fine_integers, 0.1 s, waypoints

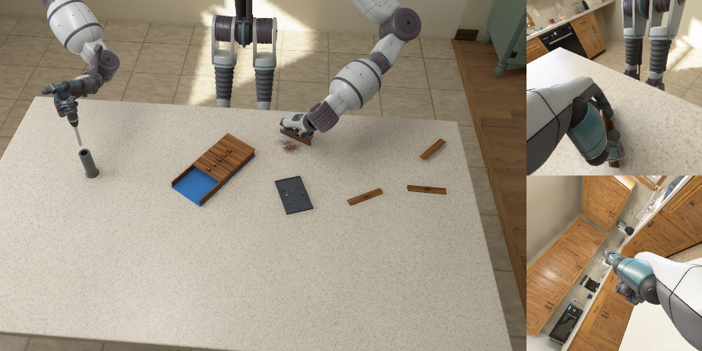R 698 -428 353, 92 40 0, 40 -92 0, 0, tips 85 117 98, 32 55 91, 7 54 87. L 403 249 15, -20 9 -98, 41 91 0, 16, tips 24 -33 133, 26 -84 135, 8 -54 93. Base. Camera 1721 210 1376, -63 -4 -77, -8 100 1
69831,-42835,35347,-19957,-4147,-19963,0,8527,11687,9835,3179,5469,9066,669,5361,8737,40318,24856,1485,-6154,-28572,-688,1608,2387,-3261,13312,2554,-8397,13529,840,-5420,9284,0,0,0

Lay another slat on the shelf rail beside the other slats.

69804,-42786,35403,-19942,-4120,-19933,0,8297,11785,9845,3237,5501,8697,671,5471,8268,41568,24239,1828,-6157,-28575,-693,1609,2387,-3239,13314,2497,-8374,13556,840,-5422,9296,-1,3,0
